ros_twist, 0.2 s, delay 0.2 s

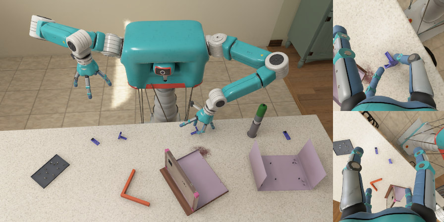R 335 -317 327, 0 1 -100, 0 100 1, 126, tips 0 -73 123, 72 0 123, 0 72 123, -72 0 123. L 377 149 45, 8 -38 -92, -98 -20 0, 34, tips 0 24 123, 95 0 109, 0 -23 123, -95 0 109. Base. Camera 1151 -21 1088, -65 2 -76, 3 100 -1

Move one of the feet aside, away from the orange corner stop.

right_twist: {linear: {x: 0.000, y: 0.000, z: 0.000}, angular: {x: 0.00, y: 0.00, z: 0.00}}
right_gripper: {position: 0.126}
right_thumb: {thumb_x: 0.000, thumb_y: 0.000, thumb_z: 0.000}
right_index: {index_x: 0.000, index_y: 0.000, index_z: 0.000}
right_middle: {middle_x: 0.000, middle_y: 0.000, middle_z: 0.000}
right_ring: {ring_x: 0.000, ring_y: 0.000, ring_z: 0.000}
left_twist: {linear: {x: 0.003, y: 0.000, z: -0.002}, angular: {x: 0.00, y: 0.00, z: 0.00}}
left_gripper: {position: 0.026}
left_thumb: {thumb_x: 0.000, thumb_y: -0.018, thumb_z: 0.003}
left_index: {index_x: 0.000, index_y: 0.000, index_z: 0.000}
left_middle: {middle_x: 0.000, middle_y: 0.011, middle_z: 0.002}
left_ring: {ring_x: 0.000, ring_y: 0.000, ring_z: 0.000}
cmd_vel: {linear: {x: 0.000, y: 0.000}, angular: {z: 0.00}}
